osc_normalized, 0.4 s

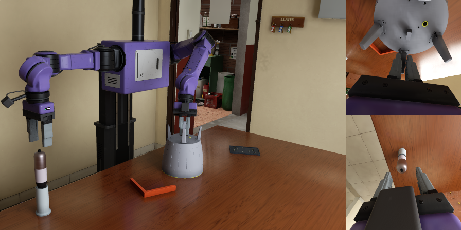R 348 -740 252, 0 0 -100, 100 2 0, 62. L 495 -186 185, 25 -35 -90, 82 58 0, 15. Base. Camera 1288 -1297 619, -59 77 -26, 79 62 4

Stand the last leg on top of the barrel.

[0.000, 0.000, 0.000, 0.000, 0.000, 0.000, -0.32, 0.000, 0.001, -0.017, 0.000, 0.000, 0.000, 0.74, 0.000, 0.000, 0.000]
